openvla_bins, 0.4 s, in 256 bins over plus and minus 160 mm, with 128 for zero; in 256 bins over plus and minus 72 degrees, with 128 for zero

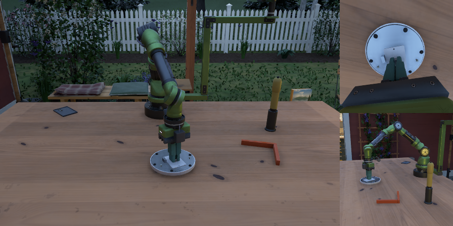R 16 151 957, 1 92 38, 90 -18 41, 7. Camera 539, 0 -92 -38

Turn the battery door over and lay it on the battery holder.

128 128 128 128 128 128 59
